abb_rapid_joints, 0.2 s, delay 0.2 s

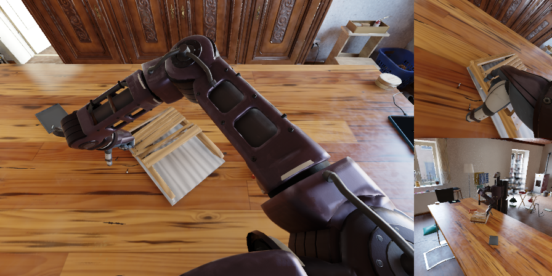R joints 97 -2 -116 85 74 -75 136, 505 96 81, -6 24 -97, 75 -63 -21, 52, tips 13 -5 104, 13 83 104, 5 36 63, -8 34 55, -18 33 50. Torso joints 604. Base. Head -24 53. Camera 118 -30 556, 55 -24 -80, -41 -91 0
MoveAbsJ [97.0,-1.6,-116.1,85.3,74.2,-75.0,136.0], vmax, fine, tool0;
g_MoveTo 51.8;
Set_thumb [12.9,-4.9,104.1];
Set_index [13.1,82.6,104.0];
Set_middle [5.1,36.4,62.6];
Set_ring [-8.2,33.7,55.3];
Set_little [-17.9,33.2,49.7];
Set_torso [603.5];
Set_base [0.0,0.0,0.0];
Set_head [-24.0,53.1];

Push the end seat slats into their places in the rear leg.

MoveAbsJ [96.7,-1.9,-116.1,84.0,74.3,-75.0,135.3], vmax, fine, tool0;
g_MoveTo 55.8;
Set_index [11.6,90.4,102.5];
Set_middle [5.1,36.5,63.0];
Set_ring [-8.2,33.7,55.7];
Set_little [-17.7,33.1,49.4];
